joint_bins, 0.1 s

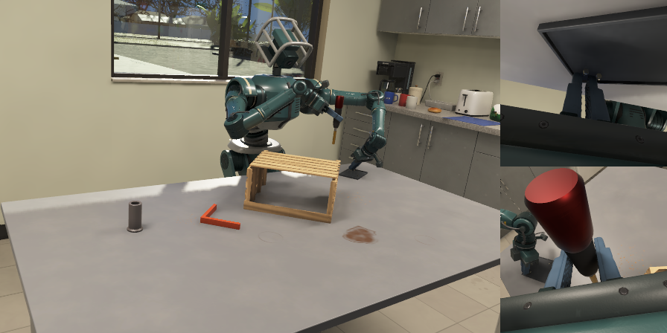R joints 70 32 -51 120 -119 68 27, 478 8 300, 54 68 -49, 78 -62 0, 29. L joints 97 50 -126 96 -63 89 37, 333 290 19, -62 1 -79, -1 -100 -1, 7. Torso joints 307. Base. Camera 1801 -1319 589, -79 54 -28, 54 84 8

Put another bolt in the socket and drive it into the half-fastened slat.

128 128 128 128 128 128 128 0 128 128 128 128 128 128 128 0 128 128 128 128
